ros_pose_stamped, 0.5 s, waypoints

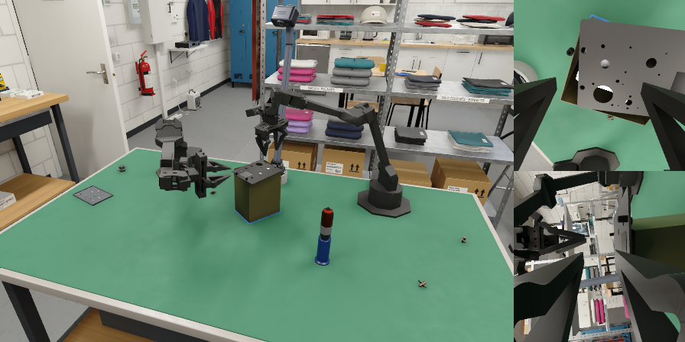R 415 -70 996, -71 70 -8, 3 -8 -100, 24. L 257 36 1024, -4 -9 -100, 92 -38 -1, 66. Camera 1341 318 1507, -85 -26 -45, -29 96 0
right_pose: {position: {x: 0.4153, y: -0.0703, z: 0.9962}, orientation: {x: -0.684, y: -0.272, z: 0.272, w: 0.620}}
right_gripper: {position: 0.0240}
left_pose: {position: {x: 0.2570, y: 0.0356, z: 1.0244}, orientation: {x: 0.830, y: 0.556, z: -0.042, w: 0.023}}
left_gripper: {position: 0.0656}

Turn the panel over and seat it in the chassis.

right_pose: {position: {x: 0.4084, y: -0.0604, z: 0.9634}, orientation: {x: -0.684, y: -0.267, z: 0.279, w: 0.618}}
right_gripper: {position: 0.0238}
left_pose: {position: {x: 0.2570, y: 0.0356, z: 1.0245}, orientation: {x: 0.830, y: 0.556, z: -0.042, w: 0.022}}
left_gripper: {position: 0.0655}
